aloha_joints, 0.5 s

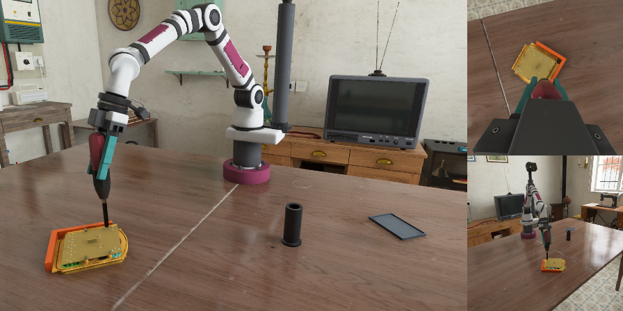R joints 19 37 84 -12 44 -10, 518 -176 166, 33 -12 -94, -34 -94 0, 33. Camera 1018 343 416, -89 -34 -30, -37 93 2
[0.323, 0.643, 1.470, -0.216, 0.767, -0.170, 0.42]

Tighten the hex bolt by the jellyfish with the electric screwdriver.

[0.325, 0.649, 1.479, -0.204, 0.751, -0.171, 0.00]
